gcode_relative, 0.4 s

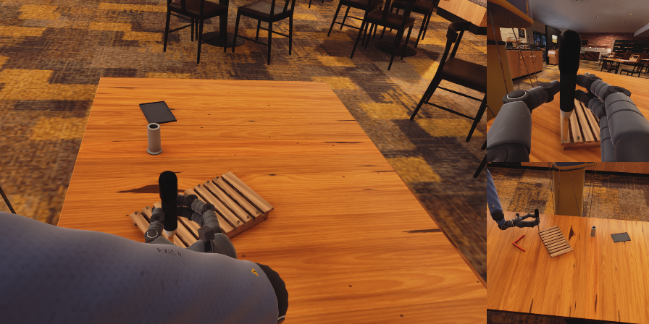R 476 -444 180, -6 100 -1, 100 6 1, 23, tips 0 -23 177, 15 21 178, -15 22 178. Base. Camera 274 -962 708, 46 67 -58, 86 -50 10

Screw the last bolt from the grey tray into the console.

G91 G1 X9.0 Y2.3 Z-0.7 A0.0 B0.0 C0.0 S7.6
